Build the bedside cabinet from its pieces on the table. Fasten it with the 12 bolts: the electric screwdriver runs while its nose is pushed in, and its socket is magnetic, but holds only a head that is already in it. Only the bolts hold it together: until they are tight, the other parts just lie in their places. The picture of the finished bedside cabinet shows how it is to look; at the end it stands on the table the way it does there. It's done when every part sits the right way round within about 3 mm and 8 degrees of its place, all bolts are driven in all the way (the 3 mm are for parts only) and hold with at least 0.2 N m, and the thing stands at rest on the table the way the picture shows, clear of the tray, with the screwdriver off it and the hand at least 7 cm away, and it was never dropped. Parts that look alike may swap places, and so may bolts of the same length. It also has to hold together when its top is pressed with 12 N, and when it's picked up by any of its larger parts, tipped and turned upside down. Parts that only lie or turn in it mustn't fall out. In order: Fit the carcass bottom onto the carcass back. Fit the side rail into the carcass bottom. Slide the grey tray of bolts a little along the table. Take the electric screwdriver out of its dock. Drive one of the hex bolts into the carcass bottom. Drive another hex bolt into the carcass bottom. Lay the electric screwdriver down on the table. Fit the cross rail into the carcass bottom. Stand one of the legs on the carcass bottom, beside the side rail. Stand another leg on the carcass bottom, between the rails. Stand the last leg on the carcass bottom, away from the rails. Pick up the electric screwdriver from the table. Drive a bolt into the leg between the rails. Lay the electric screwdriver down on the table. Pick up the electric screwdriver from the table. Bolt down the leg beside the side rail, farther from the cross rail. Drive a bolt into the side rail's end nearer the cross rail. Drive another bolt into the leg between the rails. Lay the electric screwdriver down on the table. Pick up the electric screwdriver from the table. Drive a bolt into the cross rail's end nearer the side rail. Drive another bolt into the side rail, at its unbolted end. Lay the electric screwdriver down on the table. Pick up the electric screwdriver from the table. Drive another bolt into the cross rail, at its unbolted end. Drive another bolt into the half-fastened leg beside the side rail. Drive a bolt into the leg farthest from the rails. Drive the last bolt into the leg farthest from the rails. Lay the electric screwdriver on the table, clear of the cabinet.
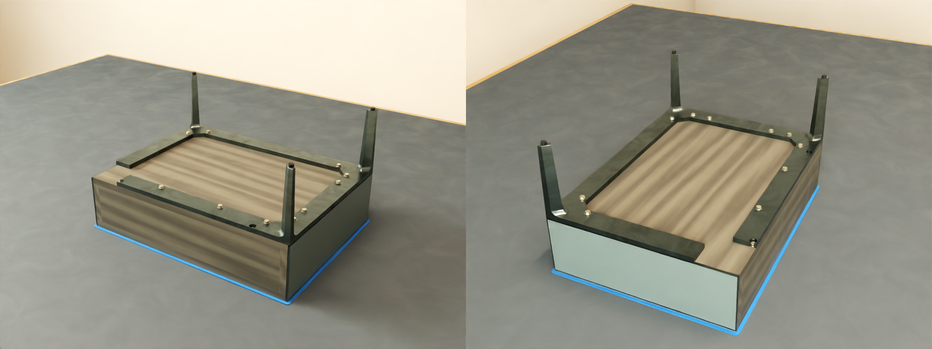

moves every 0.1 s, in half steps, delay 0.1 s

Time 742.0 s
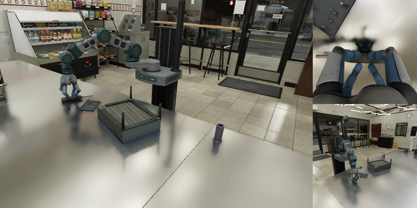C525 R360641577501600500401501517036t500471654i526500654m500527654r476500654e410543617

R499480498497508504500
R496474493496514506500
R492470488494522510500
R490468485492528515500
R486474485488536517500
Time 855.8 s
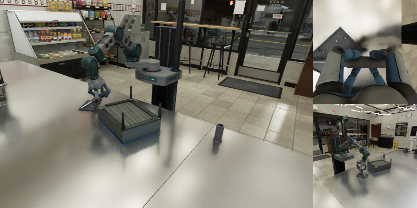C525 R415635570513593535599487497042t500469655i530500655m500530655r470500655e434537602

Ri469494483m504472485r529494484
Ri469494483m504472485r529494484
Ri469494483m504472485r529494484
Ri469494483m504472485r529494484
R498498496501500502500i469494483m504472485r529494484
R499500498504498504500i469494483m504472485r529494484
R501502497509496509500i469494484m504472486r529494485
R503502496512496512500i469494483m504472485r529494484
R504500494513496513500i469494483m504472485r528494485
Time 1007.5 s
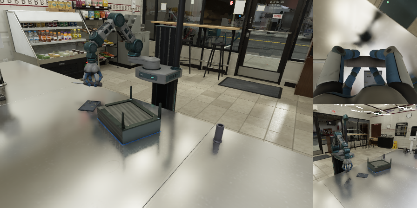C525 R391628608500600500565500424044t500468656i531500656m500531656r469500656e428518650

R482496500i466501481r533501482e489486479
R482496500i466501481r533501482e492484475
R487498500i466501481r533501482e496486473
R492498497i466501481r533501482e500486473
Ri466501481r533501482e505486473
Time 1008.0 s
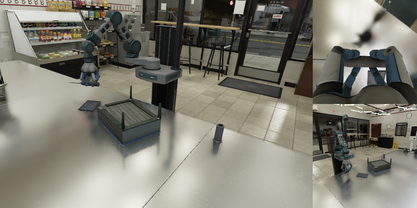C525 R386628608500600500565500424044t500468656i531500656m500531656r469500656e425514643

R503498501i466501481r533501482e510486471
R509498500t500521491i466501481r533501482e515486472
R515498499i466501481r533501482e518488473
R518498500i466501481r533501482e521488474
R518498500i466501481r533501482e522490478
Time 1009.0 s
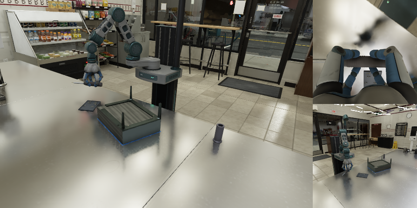C525 R393628607500600500565500424044t500468656i531500656m500531656r469500656e434508633

Ri466501481r533501482
R502498499i466501481r533501482
Ri466501481r533501482
Ri466501481r533501482
Ri466501481r533501482
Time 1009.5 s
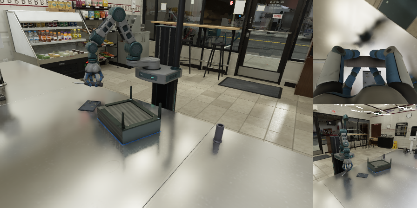C525 R393628608500600501565500424044t500468656i531500656m500531656r469500656e434508632

Ri466501481r533501482
Ri466501481r533501482
Ri466501481r533501482
Ri466501481r533501482
Ri466501481r533501482
Ri466501481r533501482
Ri466501481r533501482
Ri466501481r533501482
Ri466501481r533501482
Ri466501481r533501482
Ri466501481r533501482
Ri466501481r533501482
Ri466501481r533501482
Ri466501481m500464478r533501482
Ri466501481r533501482
Ri466501481r533501482
Ri466501481r533501482
Ri466501481r533501482
Ri466501481r533501482
Ri466501481r533501482
Ri466501481r533501482
Ri466501481r533501482
Ri466501481r533501482
Ri466501481r533501482
Ri466501481r533501482
Ri466501481r533501482
Ri466501481r533501482
Ri466501481r533501482
Ri466501481r533501482
Ri466501481r533501482
R504492496498502501500i466501481r533501482
R510484488496506500500i466501481r533501482
R517474476491510500500i466501481r533501482
R525466461487514500500i466501481r533501482
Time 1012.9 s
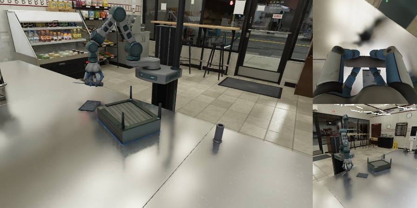C525 R394626606500600499563499422044t500468656i531500656m500531656r469500656e435508633

R534456447480518501500i466501481r533501482
R544450436477522498500i466501481r533501482
R549448429474524497500i466501481r533501482
R554448424474524497500i466501481r532501482
R554450424473524495500i466501481r532501482
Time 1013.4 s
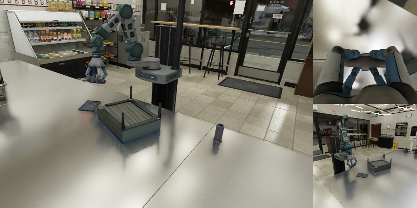C525 R404615591499598481548484414044t500468656i531500656m500531656r470500656e447503636

R552452425472524494500i466501481r532501482
R552456425471524492500i466501481
R555458421471524492500i466501481
R558460420472524489500i466501481
R558462420471524487500i466501481
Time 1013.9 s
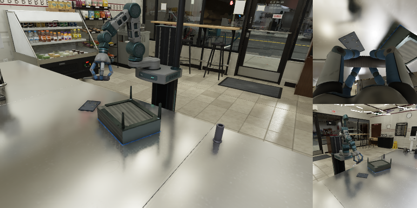C525 R419602567496589455524457413044t500468656i531500656m500531656r470500656e463501637

R557462421471522487500i466501481
R557462421469522486500i466501481
R554464420471522486500i466501481
R551466419470520484500i466501481
R552470416469520482500i466501481m501464479
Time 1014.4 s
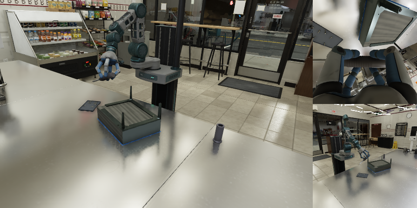C525 R434592544495575434499434425044t500468656i531500656m500531656r470500655e470501633

R553474418469520482500m501464479
R555478417469518482500m501464479
R556482414468516480500m501464479
R555486412470516479500m501464479
R556486414470514479500m501464479
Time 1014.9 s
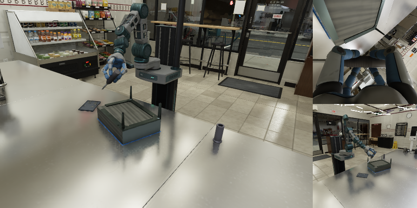C525 R447586523494556418477419446044t500468656i531500656m500531656r470500655e473501624

R557484416469514478500m501464479
R553486418469512478500m501464479
R556488414469510478500m501464479
R557492413468508476500m501464479
R557496412470508475500m501464479
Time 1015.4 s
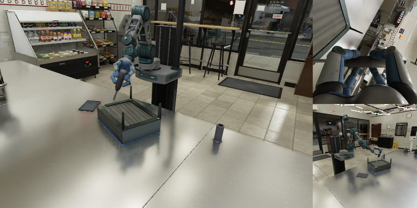C525 R461582499493533406454415474043t500468656i531500656m500531656r470500655e477506604

R552500412470508475500m501464479
R550504417471506477500m501464479
R548510429474504479500m501464479
R539514447479502484500m501464479
R529516463483502488500m501464478
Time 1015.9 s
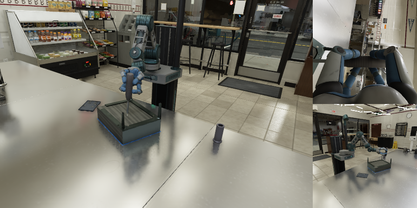C525 R477583475492506401433426501043t500468656i531500656m500530656r470500655e487522580

R513514478m501464478
R504510489496500497500m501464479
Rm501465479
Rm501465479
Rm501464479
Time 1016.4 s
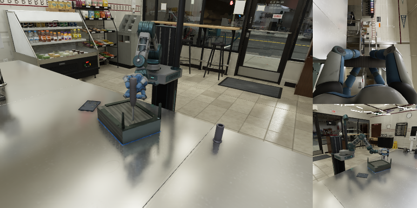C525 R479585471492500400430429506043t500468656i531500656m500530656r470500655e488526576

Rm501464479
Rm501464479r532500483
Rm501464479
Rm501464479
Rm501464479
Rm501464479
Rm501464479
Rm501464479
Rm501464479
Rm501464479
Rm501464479
Rm501464479
Rm501464479
Rm501464479
R500500500m501464479
R499504498m501464479
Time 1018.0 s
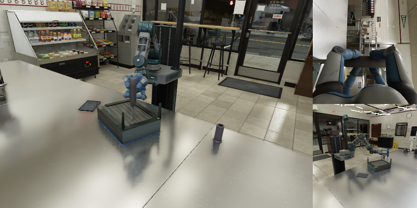C525 R479585471492500400430429506043t500468656i531500656m500530656r470500655e488526576

R499506498m501464479
R500506500m501464479
R501504502m501464479
R500504500m501464479
R500506500m501464479
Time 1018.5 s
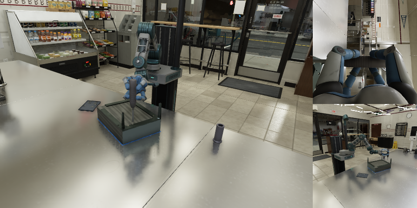C525 R479587470492500400430429506043t500468656i531500656m500530656r470500655e488527575

R500506500m501464479
R500506500m501464479
R498506501m501464479
R498508501m501464479
R500508500m501464479
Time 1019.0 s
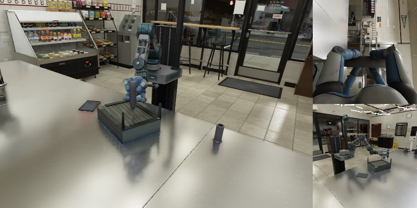C525 R479589470492500400430429506043t500468656i531500656m500530656r470500655e488529574

R500506500m501464479
R500498500t500520492m501464479
Rm501464478
Rm501464478
Rm501464478
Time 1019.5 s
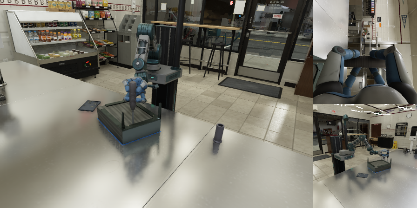C525 R479590470492500400430429505043t500468656i531500656m500530656r470500655e488529574

Rm501464479
Rm501464479
Rm501464478
R500500500m501464478
R500504500m501464478
R500508500m501464478
Rm501464479
R500508500m501464478
R500508500m501464478
R500508500m501464478
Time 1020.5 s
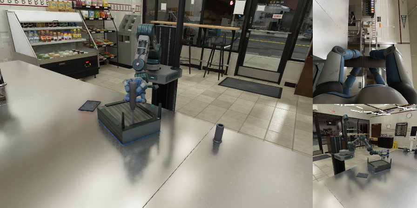C525 R479590470492500400430429506043t500468656i531500656m500530656r470500655e487530574

R500510500m501464478
Rm501464478
Rm501464478
Rm501464478
R500510500m501464478
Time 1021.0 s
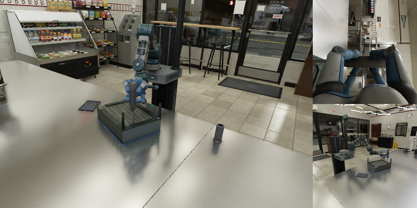C525 R479590470492500400430429506043t500468656i531500656m500530656r470500655e487530573

Rm501464478
R500510500m501464478
Rm501464478
R500510500m501464478
Rm501464478
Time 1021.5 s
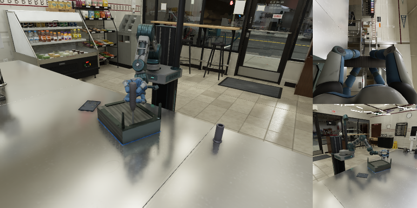C525 R479591470492500400430429506043t500468656i531500656m500530656r470500655e487530573

R500512500m501464478
Rm501464478
Rm501464478
Rm501464478
Rm501464478
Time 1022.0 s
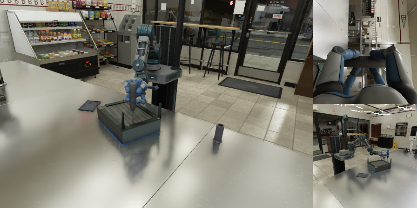C525 R479591470492500400430429506043t500468656i531500656m500530656r470500655e487531573

Rm501464478
Rm501464478
R500512500m501464478
Rm501464478
Rm501464478
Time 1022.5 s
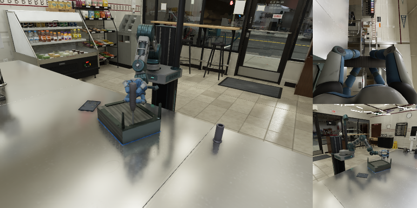C525 R479591470492500400430429506043t500468656i531500656m500530656r470500655e487531573

Rm501464478
Rm501464478
Rm501464478
R498512501m501464478
Rm501464478
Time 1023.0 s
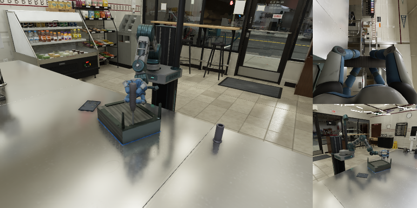C525 R479591470492500400430429506043t500468656i531500656m500530656r470500655e487531573

Rm501464478
Rm501464478
Rm501464478
Rm502464478
R500512500m502464478
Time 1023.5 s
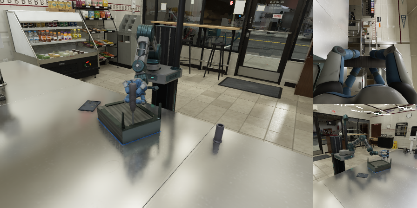C525 R479592470492500400430429506043t500468656i531500656m500530656r470500655e487531573

Rm502464478
Rm502464478
Rm502464478
Rm502464478
R500512500m502464478
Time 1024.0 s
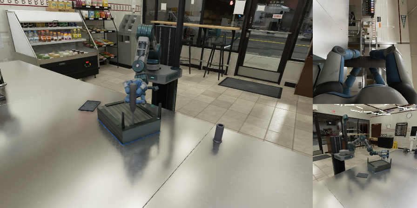C525 R479592470492500400430429506043t500468656i531500656m500530656r470500655e487531573

Rm502464478
Rm502464478
Rm502464478
Rm502464478
Rm502464478
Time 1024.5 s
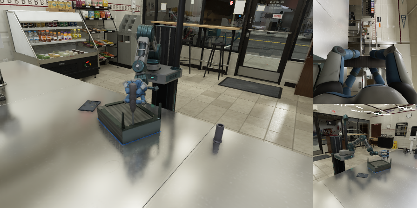C525 R480592470492500400430429506043t500468656i531500656m500530656r470500655e487532573

R498512501m502464478
Rm502464478
Rm502464478
Rm502464478
Rm502464478
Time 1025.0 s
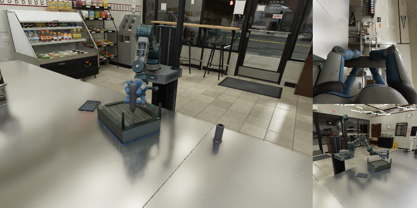C525 R479592470492499400430429506043t500469655i530500655m500531656r470500656e486532572

Rm502464478
Rm502464478
Rm502464478
Rm502464478
Rm502464478
Rm502464478
Rm502464478
Rm502464478
Rm502464478
Rm502464478
Rm502464478
Rm502464477
Rm502464477
Rm502464477
Rt500519493i467501482m502464478r532501482
Ri467501482m502464478r532501482
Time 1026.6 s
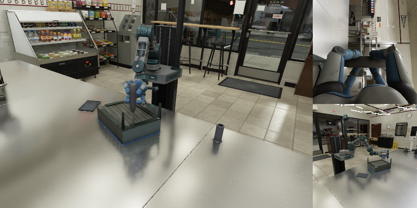C525 R479592470492499400430429506043t500469655i531500655m500531656r470500656e487532572

Ri467501482m502464477r532501482
Rt500519492i467501482m502464477r532501482
Ri467501482m502464478
Ri467501482m502464478
Ri467501482m502464478
Ri467501482m502464477r532501482
Ri467501482m502464477r532501482
Ri467501482m502464477r532501482
Ri467501482m502464477r532501482
Ri467501482m502464477r532501482
Ri467501482m502464477r532501482
Ri467501482m502464477r532501482
Ri467501482m502464477r532501482
Ri467501482m502464477r532501482
Ri467501482m502464477r532501482
Ri467501482m502464477r532501482
Ri467501482m502464477r532501482
Ri467501482m502464477r532501482
